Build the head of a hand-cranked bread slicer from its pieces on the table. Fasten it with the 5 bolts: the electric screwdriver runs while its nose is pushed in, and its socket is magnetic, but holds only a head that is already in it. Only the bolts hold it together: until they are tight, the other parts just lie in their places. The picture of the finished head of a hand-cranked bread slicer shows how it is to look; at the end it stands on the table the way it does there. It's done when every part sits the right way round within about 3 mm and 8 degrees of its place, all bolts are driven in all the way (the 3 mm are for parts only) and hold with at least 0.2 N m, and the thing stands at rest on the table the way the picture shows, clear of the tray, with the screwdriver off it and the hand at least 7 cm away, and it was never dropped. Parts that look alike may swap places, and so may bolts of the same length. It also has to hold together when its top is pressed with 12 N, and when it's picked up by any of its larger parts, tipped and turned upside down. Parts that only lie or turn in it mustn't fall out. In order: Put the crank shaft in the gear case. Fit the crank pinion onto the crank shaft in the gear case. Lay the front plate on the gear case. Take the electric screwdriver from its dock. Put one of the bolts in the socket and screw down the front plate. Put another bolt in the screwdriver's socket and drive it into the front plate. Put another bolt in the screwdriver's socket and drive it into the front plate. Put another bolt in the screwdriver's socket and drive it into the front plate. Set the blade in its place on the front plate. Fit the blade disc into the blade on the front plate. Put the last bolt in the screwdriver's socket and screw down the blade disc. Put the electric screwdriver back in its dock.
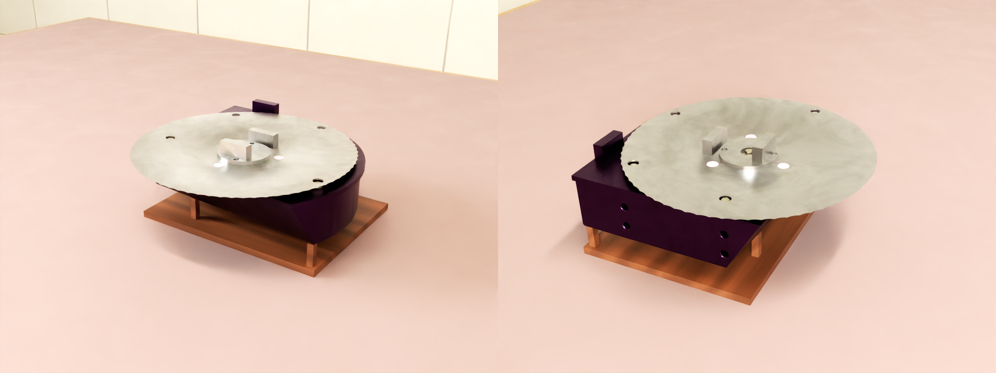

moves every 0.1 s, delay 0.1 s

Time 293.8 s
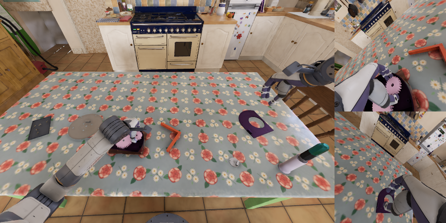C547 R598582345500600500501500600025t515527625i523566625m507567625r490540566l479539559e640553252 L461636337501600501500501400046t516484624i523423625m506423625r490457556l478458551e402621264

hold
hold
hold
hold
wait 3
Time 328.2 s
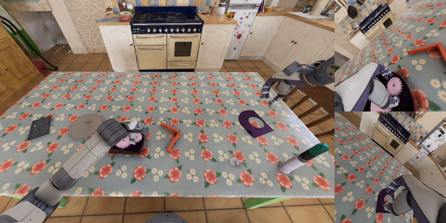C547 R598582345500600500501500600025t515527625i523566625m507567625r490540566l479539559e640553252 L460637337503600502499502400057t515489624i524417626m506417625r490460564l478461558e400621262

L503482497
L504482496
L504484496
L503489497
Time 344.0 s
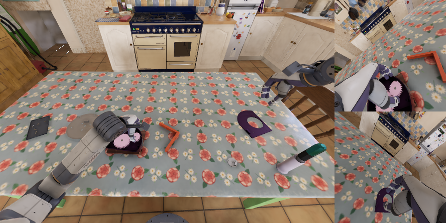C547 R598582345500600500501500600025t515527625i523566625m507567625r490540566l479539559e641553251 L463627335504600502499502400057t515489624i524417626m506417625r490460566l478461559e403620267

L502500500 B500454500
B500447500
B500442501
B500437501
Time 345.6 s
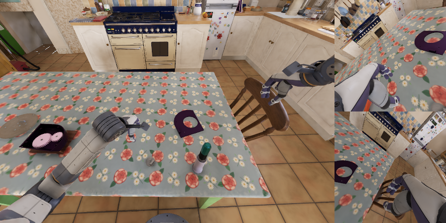C547 R597583345500600500501500600025t515527625i523566625m507567625r490540566l479539559e639553251 L462627335503600501499502400057t515489624i524417626m506417625r490460566l478461559e401621267

B499483500
B500492500
hold
hold
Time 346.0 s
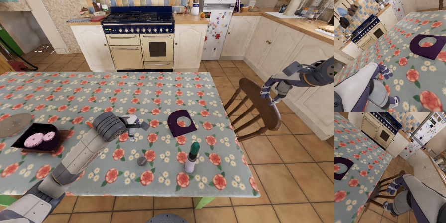C547 R597582345500600500501500600025t515527625i523566625m507567625r490540566l479539559e640553252 L462627335503600502499502400057t515489624i524417626m506417625r490460566l478461559e401621267

hold
hold
hold
hold
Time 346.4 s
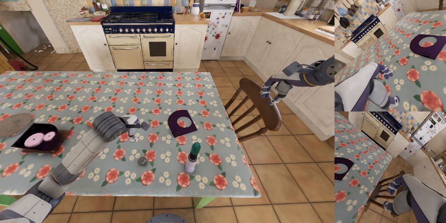C547 R598582345500600500501500600025t515527625i523566625m507567625r490540566l479539559e640553252 L462627335504600502499502400057t515489624i524417626m506417625r490460566l478461559e402621267

hold
hold
hold
hold
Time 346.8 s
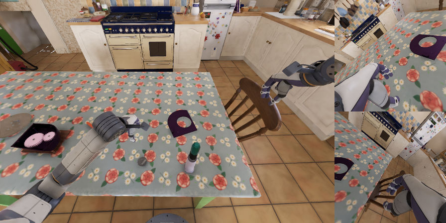C547 R598582345500600500501500600025t515527625i523566625m507567625r490540566l479539559e640553252 L462627335504600502499502400057t515489624i524417626m506417625r490460566l478461559e402621267

hold
Li500499500
Lt500503501i499495501m500506498
Lt500510501i496488501m499524487
Lt500517500i494483499m499535469
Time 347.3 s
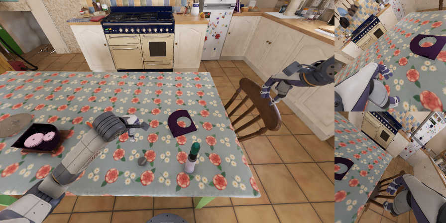C547 R598582345500600500501500600025t515527625i523566625m507567625r490540566l479539559e640553252 L462627335504600502499502400059t515491625i523414626m506420624r490460566l478461559e402621267

Lt500519498i494483497m500529460
Li495489497m501516468
Lm501505480
Lm501502490
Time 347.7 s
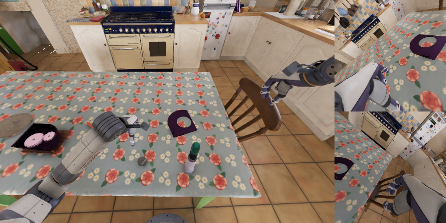C547 R598582345500600500501500600025t515527625i523566625m507567625r490540566l479539559e640553252 L462627335504600502499502400071t515511623i516395624m506455582r490460566l478461559e402621267

hold
hold
hold
Rt500496500i500506502m499496498
Rt500485502i498519503m498484486
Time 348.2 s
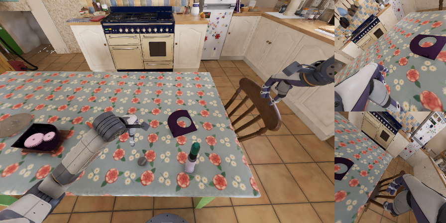C547 R598582345500600500501500600025t515527625i523567625m507567625r490540566l479539559e640553252 L462627335504600502499502400071t515512623i515394624m506456574r490460566l478461559e402621267

Rt500471500i495529501m499479469
Rt500467498i495530498m501481459
Rt500475497i494521496m501493465
Ri496511497m501498482
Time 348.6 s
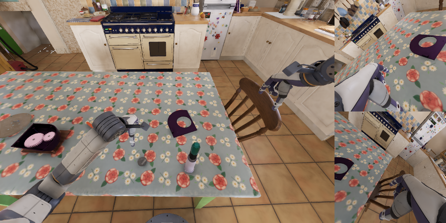C547 R598582345500600500501500600060t515496625i519599626m506543588r490540566l479539559e640553252 L462627335504600502499502400071t515512623i515394624m506456574r490460566l478461559e402621267

Rm500499494
Rm500500497
hold
hold
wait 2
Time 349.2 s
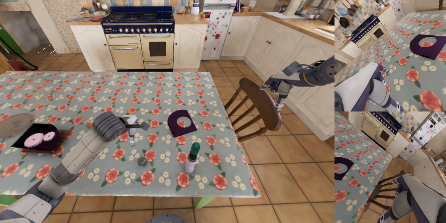C547 R598582345500600500501500600071t515488623i516606624m506543575r490540566l479539559e640553252 L462627335504600502499502400071t515512623i515394624m506456574r490460566l478461559e402621267

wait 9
L506502502500499500500
L515505505500497500500
L525509510500495500500
L533512514500493501500t500499500i500502501
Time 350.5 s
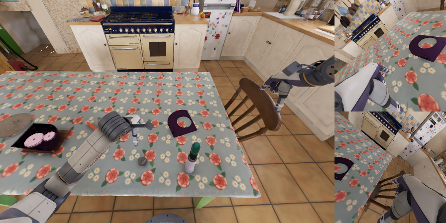C547 R598582345500600500501500600071t515488623i516606624m506543575r490540566l479539559e640553252 L466629337504600502502502400071t515512623i515394624m506456574r490460566l478461559e405622269

L539515517499492501500t500489501i500517499
L542515519499491501500t500485501i500518498
L542515518500490501500t500486498i500514495
L541514517500490501500t500489493i501513484
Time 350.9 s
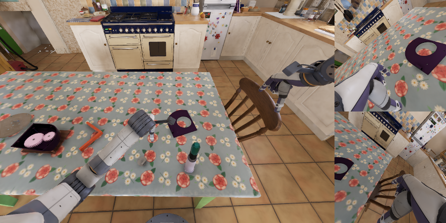C547 R598582345500600500501500600071t515488623i516606624m506543575r490540566l479539559e640553252 L483635344502600500514500401051t515500624i515412623m506456574r490460566l478461559e422625276

L541514516500490501500t501488485i501511486
L541515516500490501500t501490485i501510489e543495514
L539516515500490501500t501489489i500502497
L534517513500492500500t500495495i500504499e532492511
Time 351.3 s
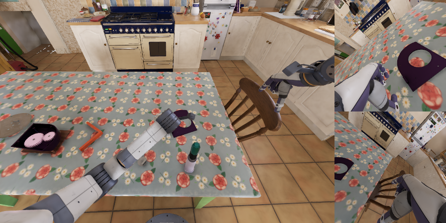C547 R598582345500600500501500600071t515488623i516606624m506543575r490540566l479539559e640553252 L500641351500600500529500404030t516485609i516425608m506456574r490460566l478461559e441624283

L523516509500495500500t500497498e515492511
L509516505i500501500
L501512502t500495499i500504499m500500498r500500499l501500499
Lt501490498i502509497m500500497r500500497l501500497
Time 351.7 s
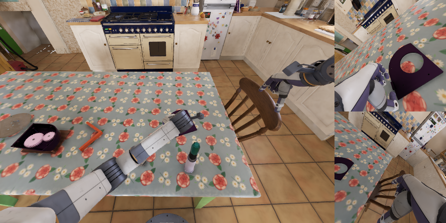C547 R598582345500600500501500600071t515488623i516606624m506543575r490540566l479539559e640553252 L508648354500600500535500406024t516481606i517427607m506456574r490460566l478461559e449621287

Lt501487497i502512496m500500497
Lm500500497r500500497
Lt500506502i499493503m500500502r500500502l500500502
Li498490504m500500502l500500502
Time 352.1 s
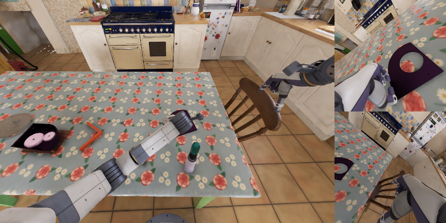C547 R598582345500600500501500600071t515488623i516606624m506543575r490540566l479539559e640553252 L508648354500600500534500406006t517468604i518438604m506456571r490460562l479461557e449622286

hold
Lm500500502r500500502l500500501
hold
Lm500500501
hold
